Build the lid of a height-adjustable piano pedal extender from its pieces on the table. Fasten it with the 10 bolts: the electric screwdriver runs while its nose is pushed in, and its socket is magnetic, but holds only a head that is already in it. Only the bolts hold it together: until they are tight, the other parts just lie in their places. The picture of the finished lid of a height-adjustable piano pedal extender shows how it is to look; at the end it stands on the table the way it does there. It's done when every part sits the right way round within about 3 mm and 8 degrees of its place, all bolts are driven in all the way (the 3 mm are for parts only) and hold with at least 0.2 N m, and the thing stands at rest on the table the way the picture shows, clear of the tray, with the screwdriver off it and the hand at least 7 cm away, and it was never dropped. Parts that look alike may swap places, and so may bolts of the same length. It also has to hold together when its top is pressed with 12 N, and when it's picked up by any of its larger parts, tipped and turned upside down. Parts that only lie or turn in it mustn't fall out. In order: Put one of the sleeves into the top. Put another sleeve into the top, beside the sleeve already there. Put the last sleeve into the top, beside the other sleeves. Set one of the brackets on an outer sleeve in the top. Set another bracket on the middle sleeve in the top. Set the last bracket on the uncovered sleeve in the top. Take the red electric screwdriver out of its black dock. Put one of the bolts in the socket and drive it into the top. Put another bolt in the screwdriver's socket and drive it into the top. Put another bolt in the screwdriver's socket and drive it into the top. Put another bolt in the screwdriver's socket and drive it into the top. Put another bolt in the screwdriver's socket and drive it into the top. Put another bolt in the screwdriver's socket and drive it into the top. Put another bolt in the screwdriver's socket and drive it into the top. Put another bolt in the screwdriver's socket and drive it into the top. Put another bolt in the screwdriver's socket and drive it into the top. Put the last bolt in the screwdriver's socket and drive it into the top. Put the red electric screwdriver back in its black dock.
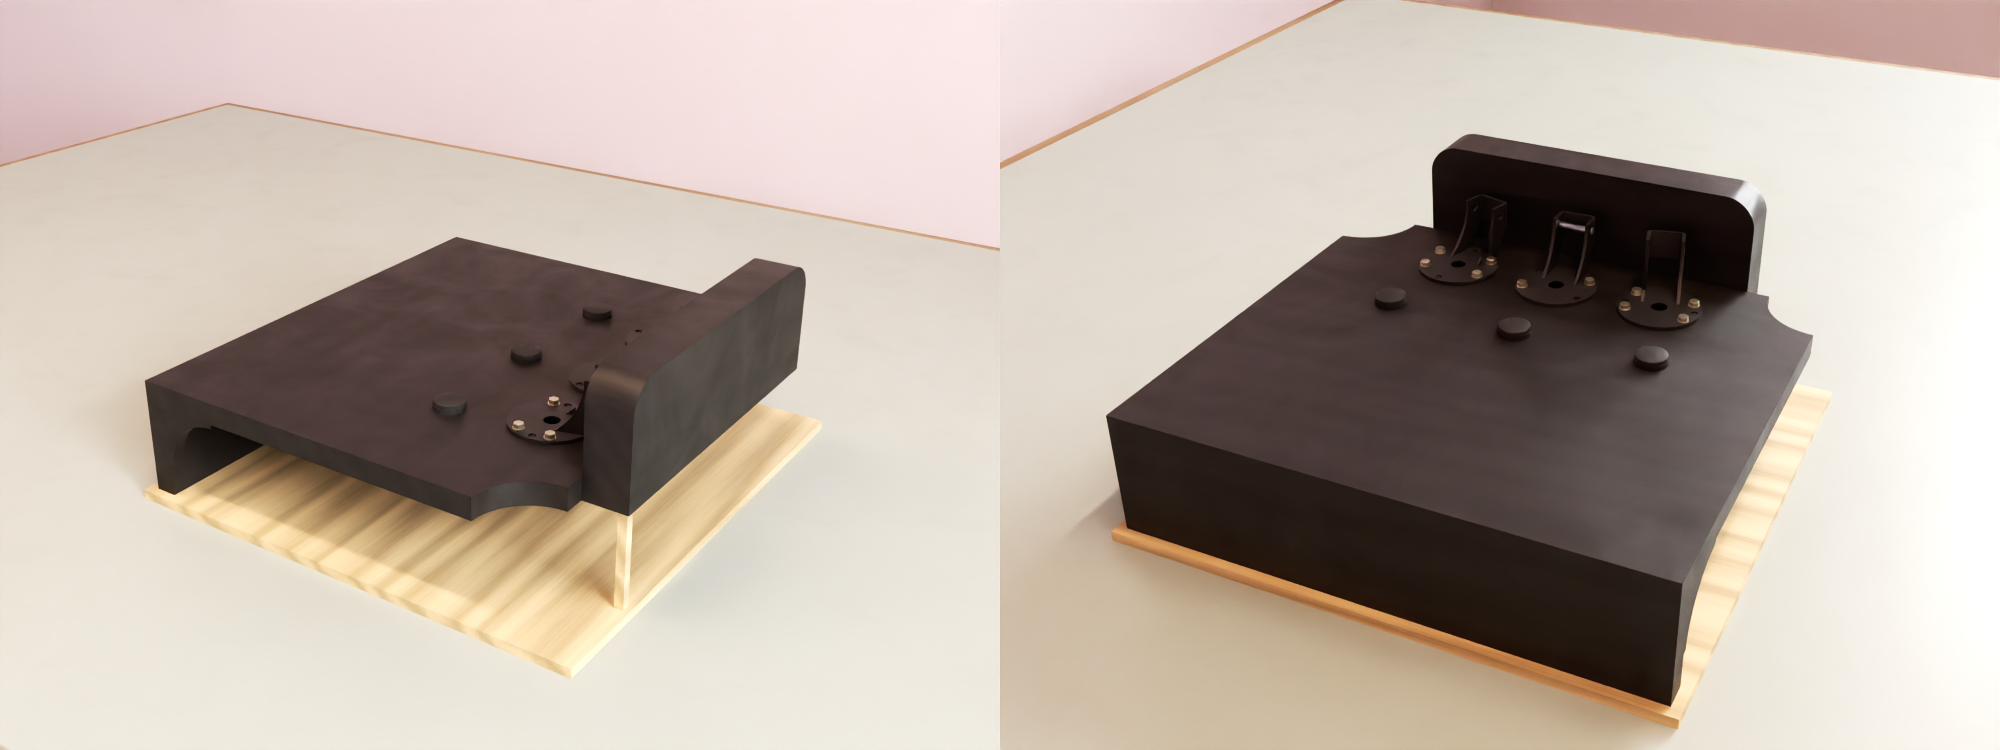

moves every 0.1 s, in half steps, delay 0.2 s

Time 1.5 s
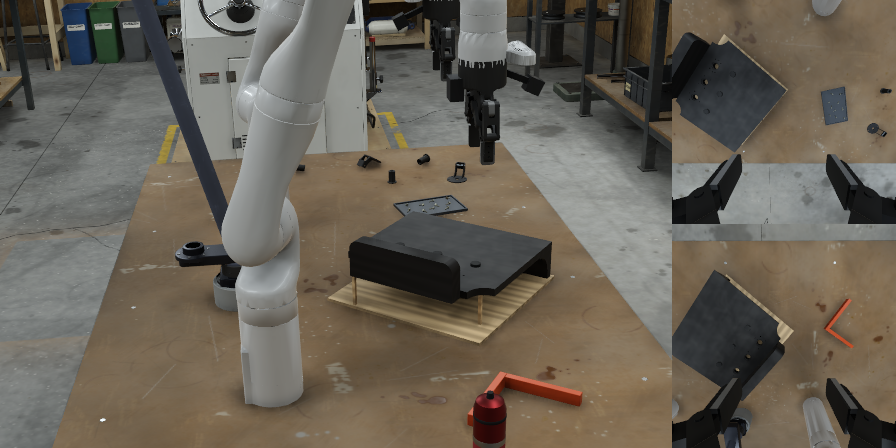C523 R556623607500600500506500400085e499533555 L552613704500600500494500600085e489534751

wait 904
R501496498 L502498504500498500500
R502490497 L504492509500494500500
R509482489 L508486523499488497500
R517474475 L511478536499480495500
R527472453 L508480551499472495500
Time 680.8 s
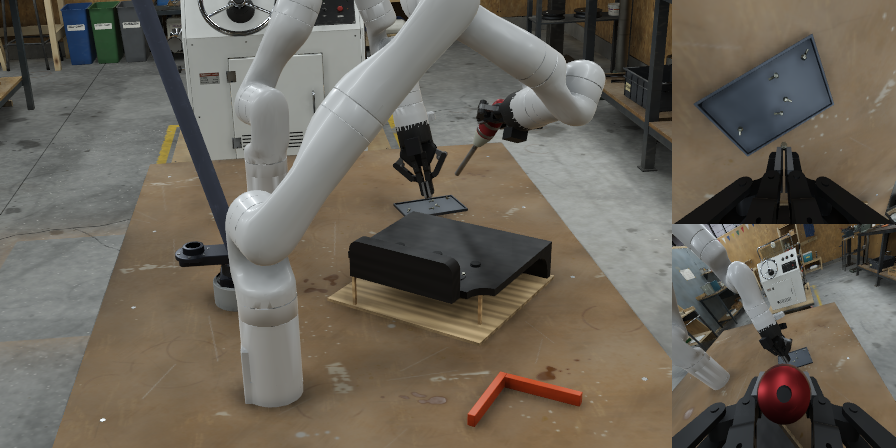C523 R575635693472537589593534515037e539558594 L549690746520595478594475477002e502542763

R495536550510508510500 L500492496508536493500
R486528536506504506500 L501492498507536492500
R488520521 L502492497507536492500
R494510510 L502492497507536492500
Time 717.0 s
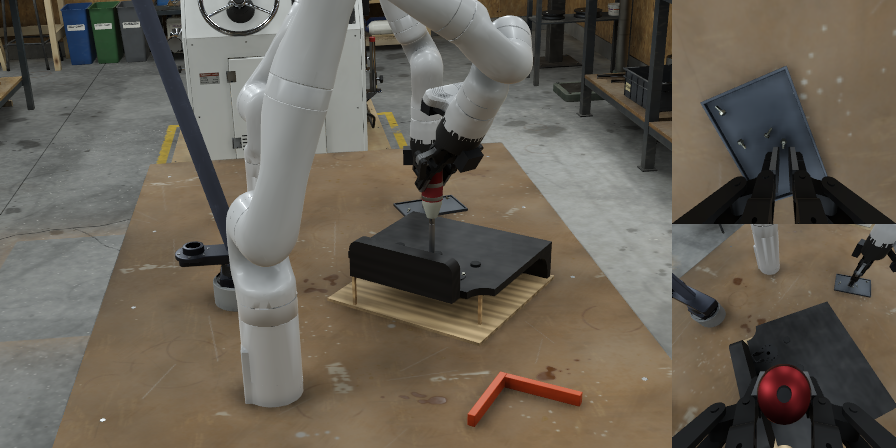C523 R540644636469581549585500553037e502534579 L549700753500600500490500401010e516548758

R500476500 L500506500
R498482499 L500504500
R498486499 L500502500
R500490500
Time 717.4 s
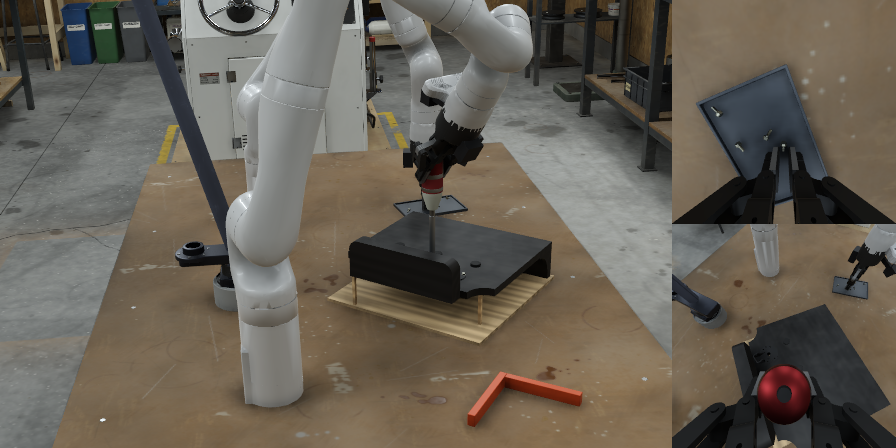C523 R540640636470582549585500552037e500533578 L549701754500600500490500401010e517549758

hold
hold
L500502500500500500495
L500502500500500500495
L500502500500500500495
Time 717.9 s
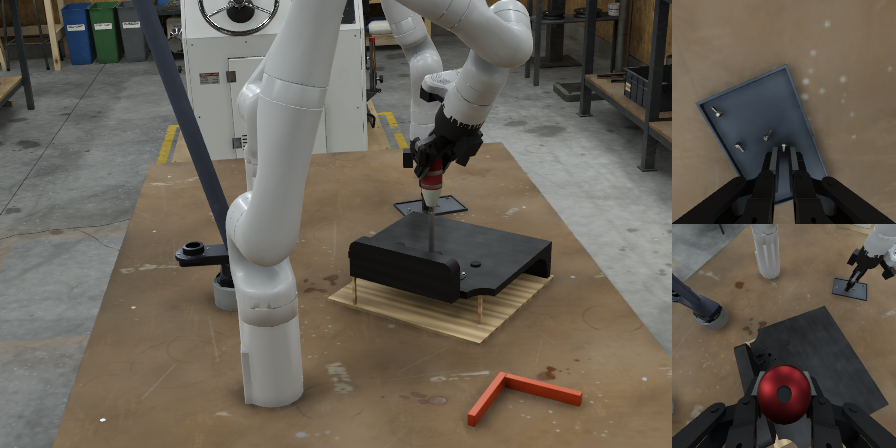C523 R540638636469582549585500553037e499533578 L549701754500600500490500401010e517549758

L498502499500500500494
hold
hold
hold
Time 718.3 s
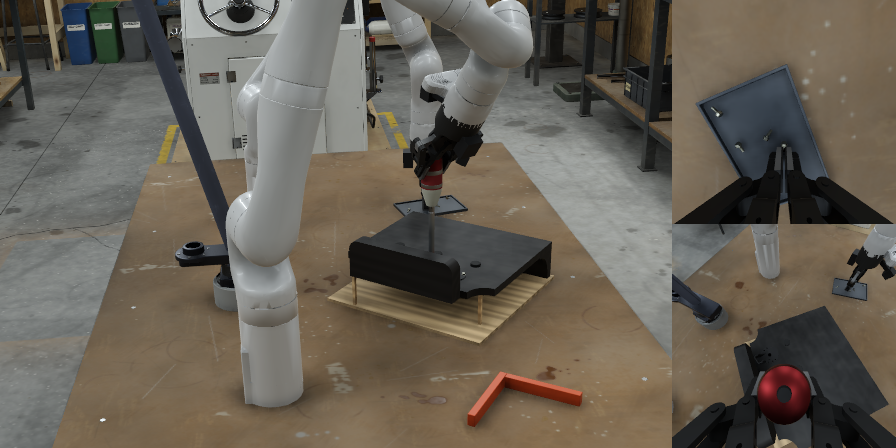C523 R540638636469582549585500553037e499533578 L549701754500600500490500401002e517549758

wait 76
R500496500 L500500500
R500488500 L500494500
R502478504502502501500 L500486500498502499500
R510464515504506505500 L502474501496508495500
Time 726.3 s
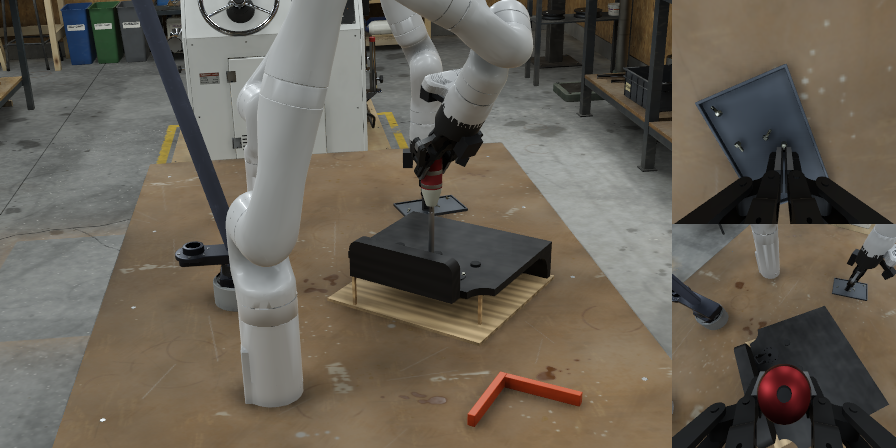C523 R540638636469582549585500553037e499533578 L549701753500600500490500401002e517549758

R520454530507510508500 L500468496492514493500
R536454550512516511500 L499468493490522490500
R547462571516520516500 L499470490486528488500
R554478586519522520500 L501474487484530484500
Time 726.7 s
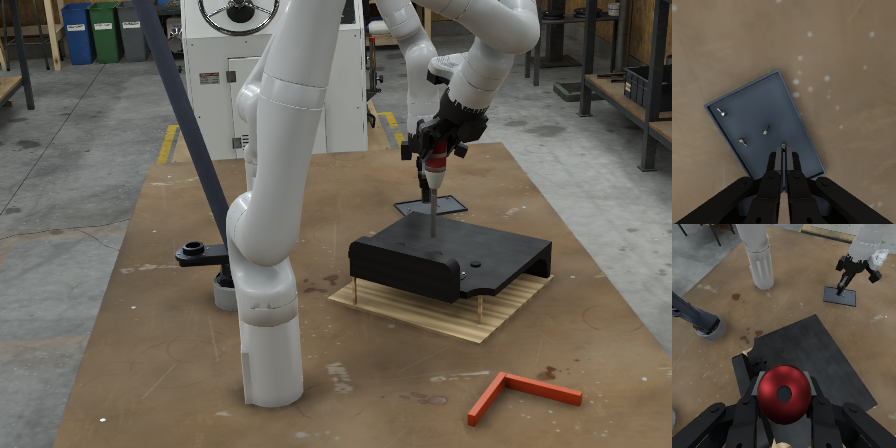C523 R543630640469579554588502548037e499533577 L549695753504600496482497402002e512546761

R558492593519522520500 L503476483484530484500
R559504594519522520500 L502480480485530482500
R559510594520522521500e570538535 L501480478486532480500
R555516593520522521500 L501480478484532479500
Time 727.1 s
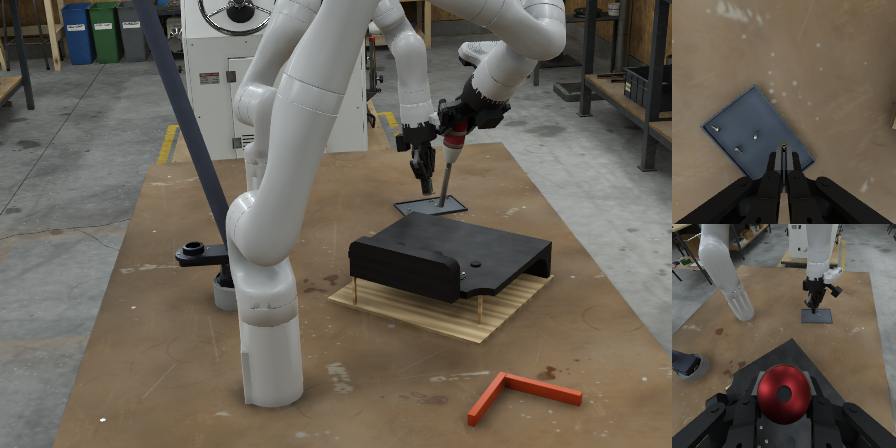C523 R555626659469567567594510534037e511537582 L549690750513598485460491409002e500544771

R553520592519520523500 L503478479487530479500
R549524595519520523500 L499480477487530479500
R548528594519520523500 L502482476488530477500
R542532593520518525500 L507482476488528477500
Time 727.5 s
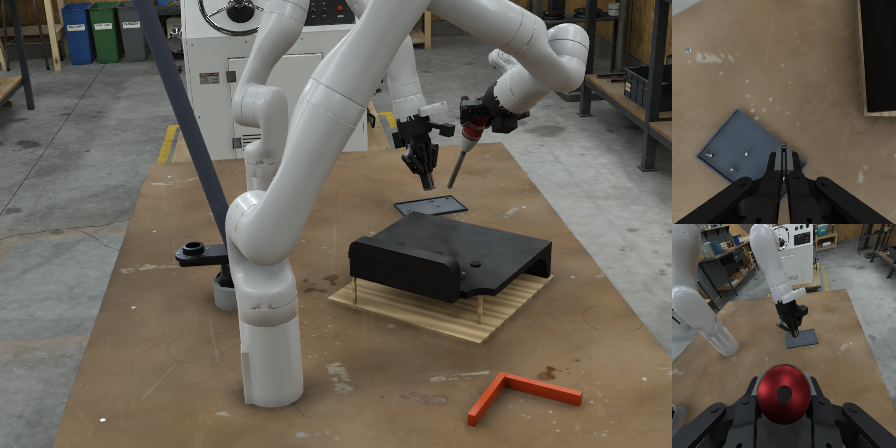C523 R566630679470552580595522522037e526547590 L549685745522594472439491421002e490547784

R535536589520516525500 L508480477490526478500
R521542581518514522500 L511480481492520482500
R509540569515512518500 L509482484495514485500
R500534553511510513500 L508486486496508491500
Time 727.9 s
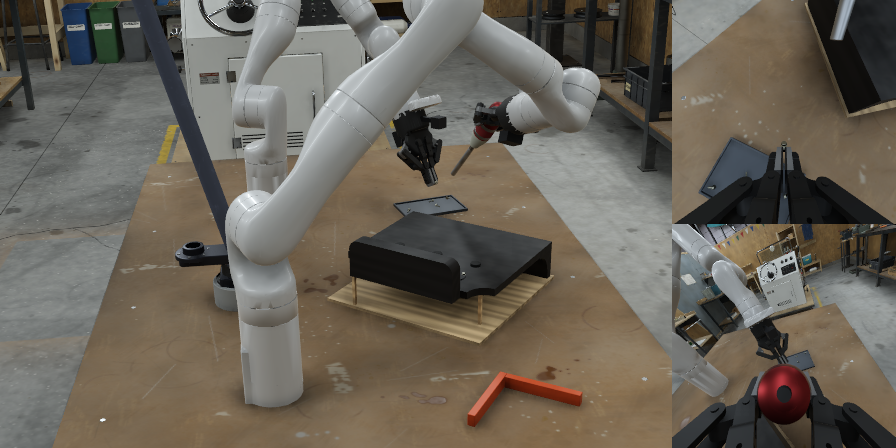C523 R575638698472535589592536515037e540560597 L550681740530587461423497436002e481553797

R492526534507506508500 L504490489
R488518521 L502494492
R489510512 L502496497
R492504507
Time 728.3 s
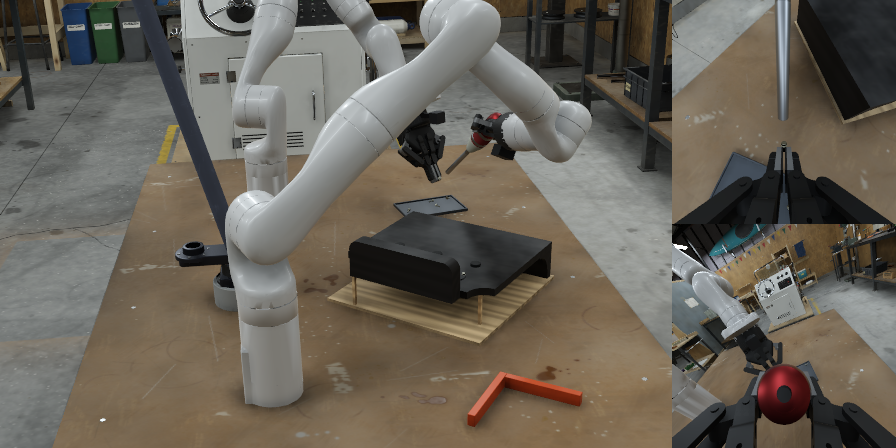C523 R575645708475526593589543512037e547570601 L552678737532584457420500440002e478555802

hold
hold
R500498500
hold
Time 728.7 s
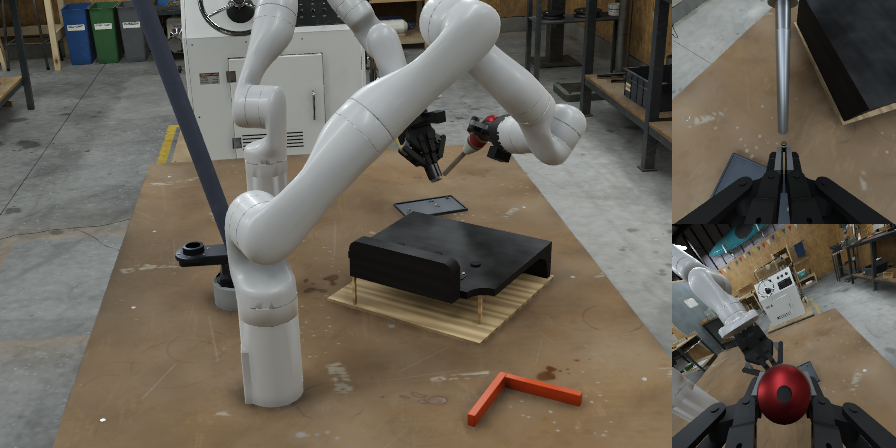C523 R573646709475527593590543512037e547570602 L552678737532584457420500440002e478555801

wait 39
L501498498
L501496498
L504494498
L505496496
